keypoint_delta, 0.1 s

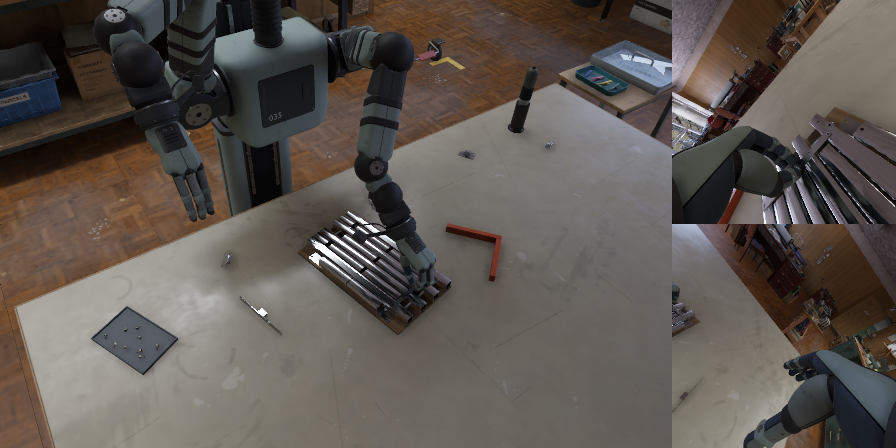R -219 564 624, 0 100 0, 55 0 -84, 81, tips 13 -10 103, 18 89 104, 3 89 105, -11 90 102. L 178 899 709, 6 99 -8, -70 10 71, 3, tips 14 -33 103, 19 -49 105, 5 -49 104, -9 -36 47. Base. Camera 939, 1 71 70, 100 -1 0

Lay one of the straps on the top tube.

R500500500 L499500500504500496497501503t501488496i499506498m500505498r500500500 B500500500
